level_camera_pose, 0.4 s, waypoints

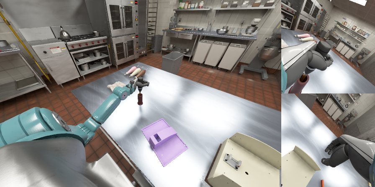R 539 322 140, 0 100 0, 66 0 75, 25, tips 15 27 124, 21 67 125, 4 67 125. L 50 382 559, 94 26 21, 21 3 -98, 0, tips 15 -44 121, 21 -49 125, 4 -42 123. Base. Head 41 40. Camera 567, 0 65 76, 100 0 0
R635581285500600500566500575025t500500500i500500500m500500500 L513596390594526521521503402000t500500500i500500500m500500500 B500500500 E500500

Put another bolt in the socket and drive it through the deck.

R635581285500600500566500575026 L513576389594525521521504402000t507470483i497527483m502509494 E499500
